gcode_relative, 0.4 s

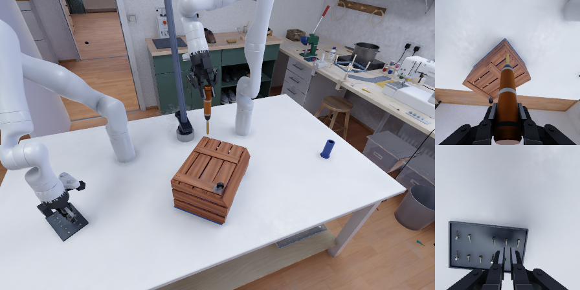R 390 -539 50, 0 1 -100, 80 60 1, 9. L 242 50 392, 47 7 -88, -14 99 0, 31. Camera 1016 -216 807, -71 29 -64, 36 93 3

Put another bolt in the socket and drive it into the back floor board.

T1 G91 G1 X-1.6 Y-1.4 Z-13.5 A0.0 B0.1 C-1.6 S9.4
T2 G91 G1 X1.0 Y-0.6 Z-5.7 A0.0 B0.0 C0.0 S1.1
